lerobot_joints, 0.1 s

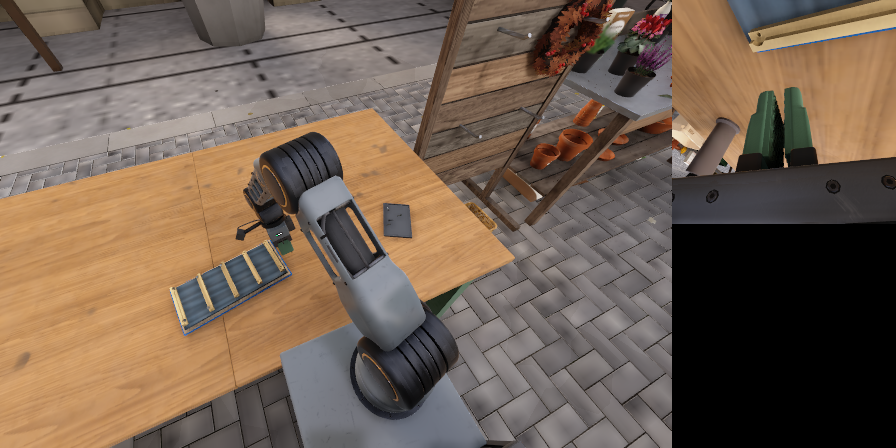R joints -15 50 93 -2 58 104, 477 105 73, -33 -11 -94, 94 2 -34, 6. Torso joints 514. Base. Camera 9 138 774, 56 -23 -79, -38 -92 0
{"j1.pos": -14.8, "j2.pos": 49.5, "j3.pos": 92.8, "j4.pos": -1.7, "j5.pos": 58.1, "j6.pos": 103.6, "grip.pos": 6, "t1.pos": 513.5, "forward.pos": 0.0, "left.pos": 0.0, "turn_left.pos": 0.0}

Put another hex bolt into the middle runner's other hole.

{"j1.pos": -24.0, "j2.pos": 48.4, "j3.pos": 94.8, "j4.pos": -7.6, "j5.pos": 54.4, "j6.pos": 112.6, "grip.pos": 0, "t1.pos": 513.5, "forward.pos": 0.0, "left.pos": 0.0, "turn_left.pos": 0.0}
